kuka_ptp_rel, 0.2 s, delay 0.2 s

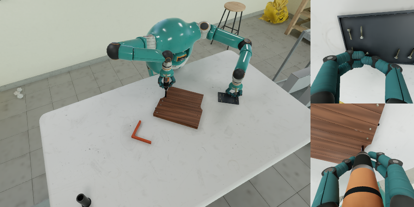R joints 142 92 -102 139 -72 78 10, 356 -224 157, 1 1 -100, -48 -88 -1, 26, tips 0 -22 145, 12 21 146, -12 20 146. L joints 94 61 -68 94 -103 93 -79, 546 248 7, -1 19 -98, -68 -72 -13, 0, tips 0 6 128, 12 -4 129, -12 -4 129. Torso joints 373. Base. Camera 1151 -687 1065, -58 27 -77, 44 90 -1

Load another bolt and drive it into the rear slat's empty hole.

R: PTP_REL {A1 -0.69, A2 -0.22, A3 -0.25, A4 0.20, A5 -0.84, A6 -0.61, A7 0.29}
R: GRIP(10.4)
L: PTP_REL {A1 0.67, A2 1.31, A3 1.80, A4 1.83, A5 2.53, A6 0.47, A7 0.48}
